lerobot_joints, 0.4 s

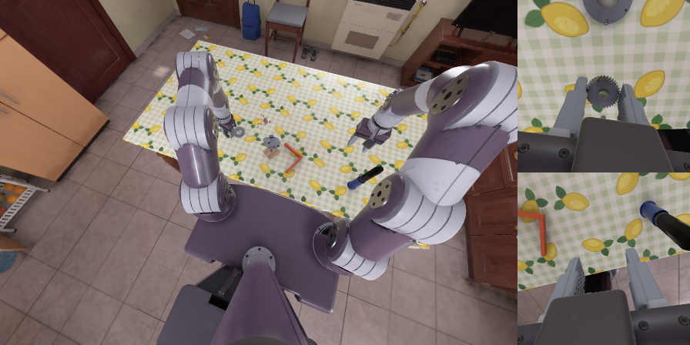R joints 5 26 12 101 0 40 0, 461 -224 293, 1 0 -100, -8 -100 0, 50. L joints 24 43 33 81 -1 22 -37, 437 355 117, 1 1 -100, -24 -97 -1, 38. Torso joints 794. Base. Camera -3 20 884, 35 13 -93, 35 -94 0
{"right_j1.pos": 4.9, "right_j2.pos": 26.5, "right_j3.pos": 12.0, "right_j4.pos": 101.4, "right_j5.pos": -0.2, "right_j6.pos": 39.7, "right_j7.pos": 0.1, "right_grip.pos": 53, "left_j1.pos": 23.5, "left_j2.pos": 43.0, "left_j3.pos": 33.3, "left_j4.pos": 80.8, "left_j5.pos": -0.7, "left_j6.pos": 22.5, "left_j7.pos": -36.8, "left_grip.pos": 40, "t1.pos": 793.8, "forward.pos": 0.0, "left.pos": 0.0, "turn_left.pos": 0.0}

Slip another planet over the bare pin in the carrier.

{"right_j1.pos": 5.0, "right_j2.pos": 26.5, "right_j3.pos": 12.1, "right_j4.pos": 101.5, "right_j5.pos": -0.1, "right_j6.pos": 39.7, "right_j7.pos": 0.0, "right_grip.pos": 53, "left_j1.pos": 9.7, "left_j2.pos": 36.2, "left_j3.pos": 35.6, "left_j4.pos": 87.6, "left_j5.pos": 1.0, "left_j6.pos": 20.5, "left_j7.pos": -45.8, "left_grip.pos": 29, "t1.pos": 793.8, "forward.pos": 0.0, "left.pos": -0.2, "turn_left.pos": 0.0}
